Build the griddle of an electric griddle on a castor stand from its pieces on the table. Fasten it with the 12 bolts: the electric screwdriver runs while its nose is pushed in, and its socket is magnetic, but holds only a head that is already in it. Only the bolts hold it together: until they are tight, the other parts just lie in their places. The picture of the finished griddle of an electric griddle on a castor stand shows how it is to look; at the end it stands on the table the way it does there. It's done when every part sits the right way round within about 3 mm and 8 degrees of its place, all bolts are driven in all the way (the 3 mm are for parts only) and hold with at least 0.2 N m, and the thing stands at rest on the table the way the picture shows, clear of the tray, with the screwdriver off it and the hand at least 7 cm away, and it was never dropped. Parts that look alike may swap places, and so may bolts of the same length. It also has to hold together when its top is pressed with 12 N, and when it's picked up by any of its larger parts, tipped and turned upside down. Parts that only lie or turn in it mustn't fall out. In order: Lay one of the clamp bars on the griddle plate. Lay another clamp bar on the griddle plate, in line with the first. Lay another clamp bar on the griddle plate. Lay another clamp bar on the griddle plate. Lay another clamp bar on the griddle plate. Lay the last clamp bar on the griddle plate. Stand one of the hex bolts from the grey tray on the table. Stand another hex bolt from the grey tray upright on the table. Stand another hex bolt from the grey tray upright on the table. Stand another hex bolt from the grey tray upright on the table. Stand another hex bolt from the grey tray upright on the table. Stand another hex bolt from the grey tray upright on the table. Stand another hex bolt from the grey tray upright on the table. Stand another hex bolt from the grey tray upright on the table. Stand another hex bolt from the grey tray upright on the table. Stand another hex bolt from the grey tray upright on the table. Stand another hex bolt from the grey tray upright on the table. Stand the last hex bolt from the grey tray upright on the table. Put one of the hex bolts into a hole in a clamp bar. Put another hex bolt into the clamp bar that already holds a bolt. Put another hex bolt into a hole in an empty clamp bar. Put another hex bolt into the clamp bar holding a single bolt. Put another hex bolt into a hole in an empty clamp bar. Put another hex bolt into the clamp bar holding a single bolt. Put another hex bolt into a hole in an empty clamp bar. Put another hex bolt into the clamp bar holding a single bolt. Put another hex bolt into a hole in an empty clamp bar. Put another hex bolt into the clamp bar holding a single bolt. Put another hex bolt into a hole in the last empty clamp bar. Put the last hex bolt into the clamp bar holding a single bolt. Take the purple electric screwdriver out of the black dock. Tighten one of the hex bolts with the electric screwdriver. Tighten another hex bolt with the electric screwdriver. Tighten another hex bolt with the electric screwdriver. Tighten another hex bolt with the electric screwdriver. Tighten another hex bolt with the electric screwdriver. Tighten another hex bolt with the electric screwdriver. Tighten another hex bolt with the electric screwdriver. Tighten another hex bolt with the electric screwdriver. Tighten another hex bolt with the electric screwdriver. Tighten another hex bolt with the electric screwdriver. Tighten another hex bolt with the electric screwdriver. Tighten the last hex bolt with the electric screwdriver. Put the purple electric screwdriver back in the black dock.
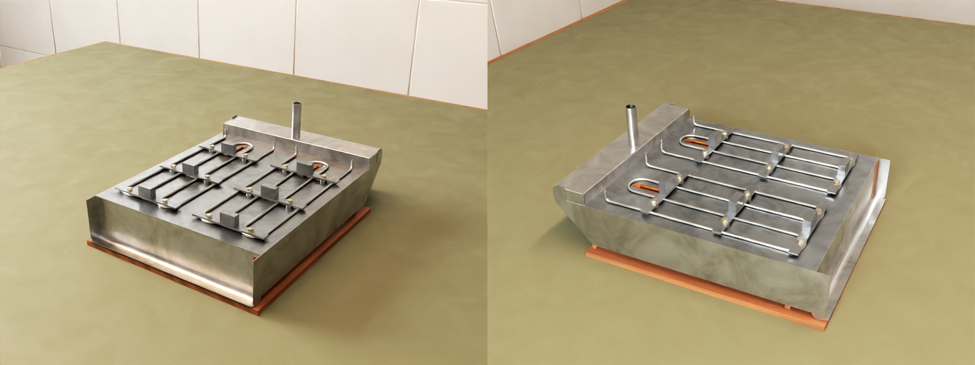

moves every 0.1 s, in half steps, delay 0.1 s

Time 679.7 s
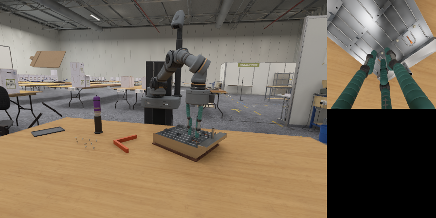C511 R537560422500600501566499575035e515475474

R500492500
hold
hold
hold
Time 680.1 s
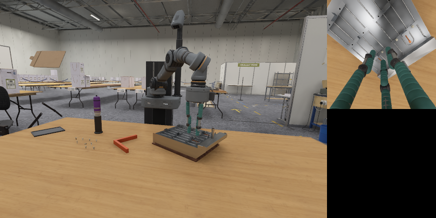C511 R537559422499600502566499575034e515475474

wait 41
R500498500
R500492500
R497484500500502500500
R490482500500504500500
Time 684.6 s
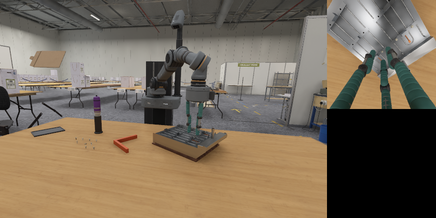C511 R537557422499600502567499575034e515474475

R474486498500506500500
R454496498500510500500
R435500496500516500500
R420498497500522500500
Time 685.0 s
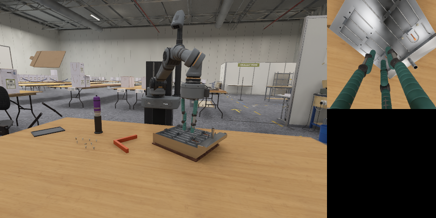C511 R528555421500600501572499569034e509470475

R407498498500524500500
R400500497500526500500
R401502496500526500500
R401500496500526500500
